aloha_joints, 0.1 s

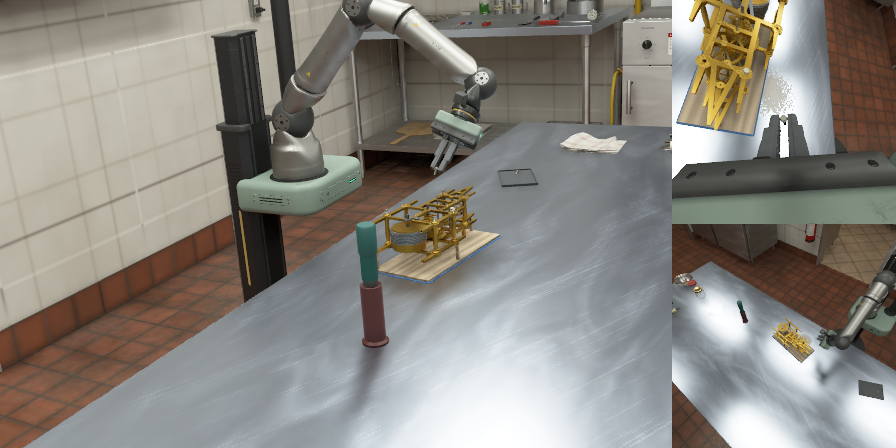R joints 0 35 -1 93 -40 75 -84, 537 -146 913, -26 -62 -75, -92 -8 38, 8. Torso joints 430. Base. Camera 1361 -1894 1443, -51 80 -32, 85 51 -9
[0.006, 0.605, -0.012, 1.630, -0.694, 1.301, -1.472, 0.08, 0.430, 0.000, 0.000, 0.000]

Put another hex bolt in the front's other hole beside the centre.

[0.029, 0.597, -0.082, 1.656, -0.762, 1.214, -1.343, 0.05, 0.430, 0.000, 0.000, 0.000]
